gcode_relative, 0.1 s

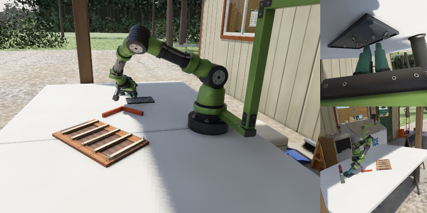R 262 -394 40, -43 -63 -64, 83 -56 0, 12. Camera 393 787 382, -22 -92 -33, -97 22 2

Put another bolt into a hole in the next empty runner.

G91 G1 X0.1 Y-1.6 Z-1.5 A0.0 B0.0 C0.0 S12.3
